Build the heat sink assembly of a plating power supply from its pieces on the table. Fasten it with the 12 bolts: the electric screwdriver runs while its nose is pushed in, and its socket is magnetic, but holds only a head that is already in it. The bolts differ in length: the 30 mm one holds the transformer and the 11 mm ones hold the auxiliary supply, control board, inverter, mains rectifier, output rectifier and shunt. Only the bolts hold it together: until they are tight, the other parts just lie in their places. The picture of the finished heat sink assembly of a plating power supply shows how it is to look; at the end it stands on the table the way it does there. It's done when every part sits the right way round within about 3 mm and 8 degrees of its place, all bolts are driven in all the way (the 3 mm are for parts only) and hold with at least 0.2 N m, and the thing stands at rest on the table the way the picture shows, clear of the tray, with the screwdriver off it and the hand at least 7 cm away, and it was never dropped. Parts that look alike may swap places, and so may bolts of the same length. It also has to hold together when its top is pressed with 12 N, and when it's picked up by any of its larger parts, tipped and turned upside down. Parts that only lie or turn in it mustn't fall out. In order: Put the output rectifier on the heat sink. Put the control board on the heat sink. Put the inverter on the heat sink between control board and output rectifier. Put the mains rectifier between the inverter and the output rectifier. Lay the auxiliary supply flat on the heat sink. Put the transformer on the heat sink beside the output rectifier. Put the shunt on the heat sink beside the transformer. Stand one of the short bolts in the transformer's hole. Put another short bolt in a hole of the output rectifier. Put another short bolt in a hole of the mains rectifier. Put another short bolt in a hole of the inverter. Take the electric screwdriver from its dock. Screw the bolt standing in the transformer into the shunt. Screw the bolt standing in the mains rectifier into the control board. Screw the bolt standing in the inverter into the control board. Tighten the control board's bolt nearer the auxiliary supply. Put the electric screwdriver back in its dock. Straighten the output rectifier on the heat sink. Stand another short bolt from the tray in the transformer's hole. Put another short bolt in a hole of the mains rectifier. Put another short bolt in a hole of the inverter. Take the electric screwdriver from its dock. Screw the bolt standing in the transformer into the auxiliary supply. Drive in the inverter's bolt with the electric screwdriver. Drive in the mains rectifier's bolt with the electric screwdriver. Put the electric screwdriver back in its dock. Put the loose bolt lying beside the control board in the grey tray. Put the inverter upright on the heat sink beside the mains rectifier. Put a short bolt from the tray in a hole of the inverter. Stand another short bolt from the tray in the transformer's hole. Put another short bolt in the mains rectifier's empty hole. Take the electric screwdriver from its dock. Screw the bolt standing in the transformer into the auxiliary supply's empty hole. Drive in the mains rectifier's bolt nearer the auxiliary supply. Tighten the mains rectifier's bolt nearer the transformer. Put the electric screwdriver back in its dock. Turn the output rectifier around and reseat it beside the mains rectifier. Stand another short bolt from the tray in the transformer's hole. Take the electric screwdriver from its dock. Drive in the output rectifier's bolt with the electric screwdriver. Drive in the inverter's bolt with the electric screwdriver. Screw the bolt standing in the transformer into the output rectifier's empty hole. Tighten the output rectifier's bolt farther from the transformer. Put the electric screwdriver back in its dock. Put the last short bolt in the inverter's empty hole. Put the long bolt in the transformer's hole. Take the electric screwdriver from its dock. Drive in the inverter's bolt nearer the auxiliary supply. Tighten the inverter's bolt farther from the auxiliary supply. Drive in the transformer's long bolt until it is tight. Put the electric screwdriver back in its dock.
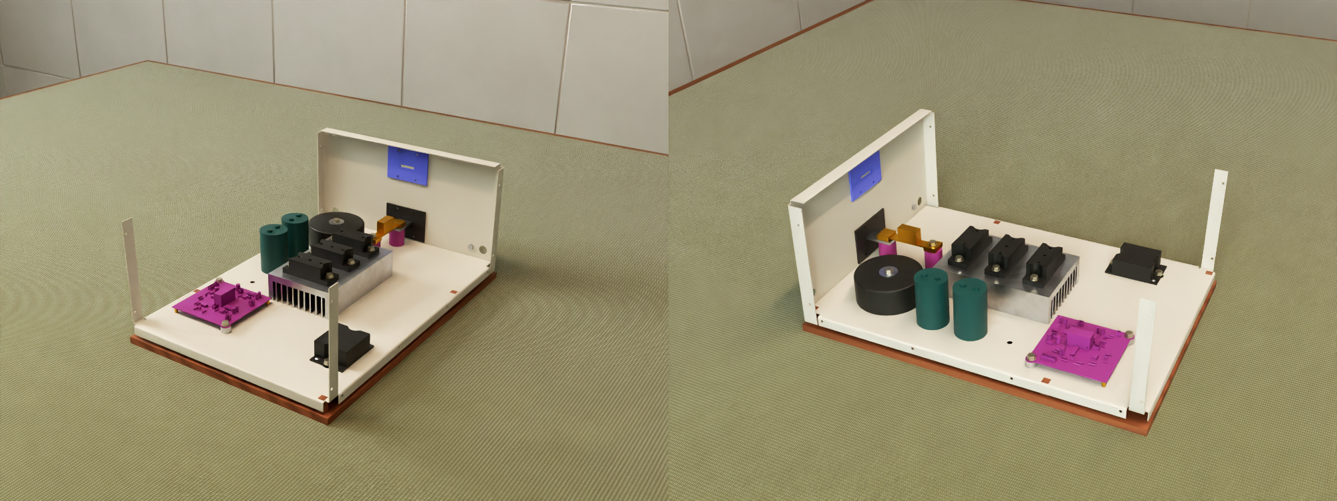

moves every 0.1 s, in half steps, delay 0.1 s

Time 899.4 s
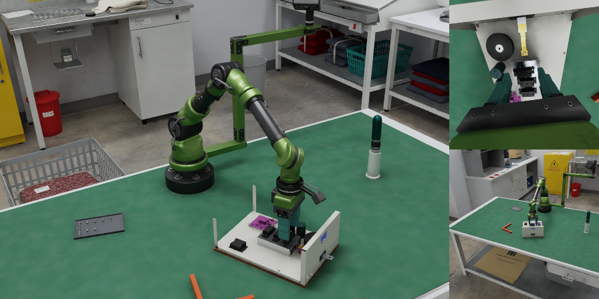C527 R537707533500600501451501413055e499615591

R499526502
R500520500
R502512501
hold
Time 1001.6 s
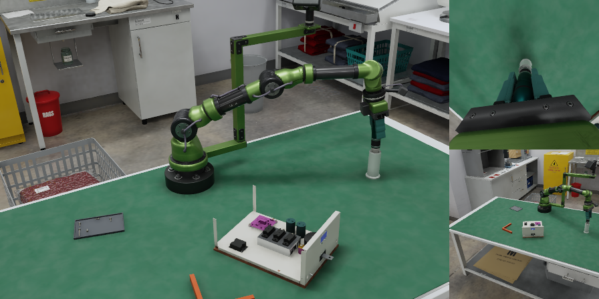C527 R620684632519598502511500401032e531635629

R488444498502500488500
R480436496502500486500
R476432497503500484500e443430481
R474434496503500484500
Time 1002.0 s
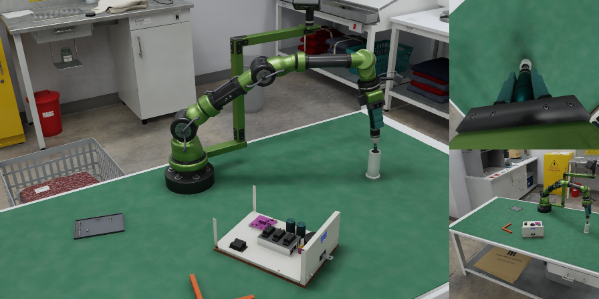C527 R618673632528596503511500401032e524623627

R476444497502500486500
R482462499500500492500
R490478499499500496500
R496490501
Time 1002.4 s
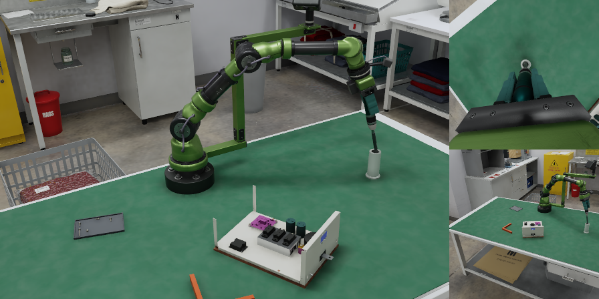C527 R613662631537593504511500401032e513612625

hold
hold
hold
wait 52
R494500492500502500500
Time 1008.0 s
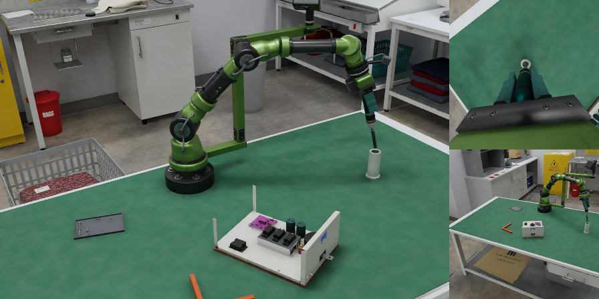C527 R612661631538593504511499401032e513612625

R487500481500504500500
R476500461501506502500
R465502442501510504500
R454504425501512504500
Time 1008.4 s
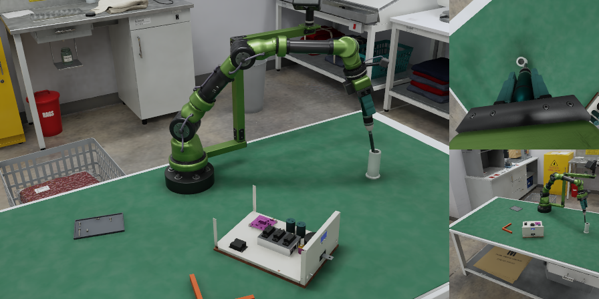C527 R609661625537593503508500400032e510610623

R446504415501514504500
R444506410502516507500
R445508411502516509500
R449508412500514506500
